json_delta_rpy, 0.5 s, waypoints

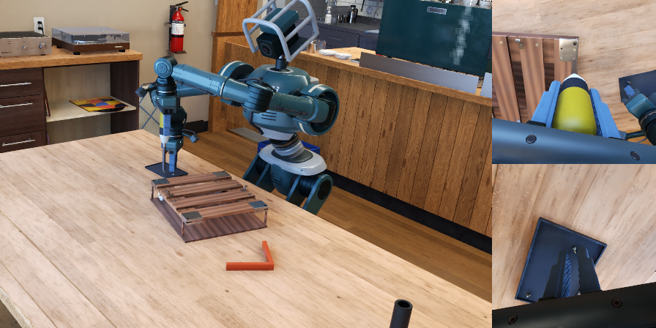R 374 -178 34, 1 0 -100, 77 64 1, 12. L 522 -25 251, -1 1 -100, -41 -91 -1, 35. Base. Camera 1506 1363 803, -65 -66 -36, -73 68 8

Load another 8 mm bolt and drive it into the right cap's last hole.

{"right": {"position": {"x": 0.3, "y": 0.1, "z": -11.2}, "rotation": {"roll": 0.0, "pitch": 0.0, "yaw": 4.0}}, "left": {"position": {"x": -1.9, "y": 1.1, "z": -19.6}, "rotation": {"roll": -0.4, "pitch": -0.2, "yaw": -0.5}, "grip": 0.00}, "base": {"forward": 0.1, "left": 0.0, "turn_left": 0.0}}
